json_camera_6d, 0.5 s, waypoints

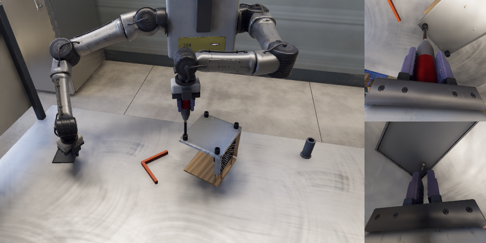R -483 142 1276, -13 70 71, 62 -50 61, 11. L 12 -55 1024, 1 77 63, 100 -7 7, 34. Base. Camera 960, -1 -77 -64
{"right": {"position": [-0.483, 0.142, 1.276], "rotation": [-0.776, -0.515, 0.365, 0.618, -0.502, 0.605], "gripper": 0.011}, "left": {"position": [0.012, -0.055, 1.024], "rotation": [-0.099, -0.631, 0.769, 0.995, -0.068, 0.072], "gripper": 0.034}, "base": [0.000, 0.000, 0.000]}

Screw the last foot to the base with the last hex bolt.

{"right": {"position": [-0.496, 0.139, 1.285], "rotation": [-0.776, -0.514, 0.366, 0.618, -0.502, 0.605], "gripper": 0.012}, "left": {"position": [0.011, -0.054, 1.024], "rotation": [-0.099, -0.631, 0.770, 0.995, -0.067, 0.073], "gripper": 0.000}, "base": [0.000, 0.000, 0.000]}
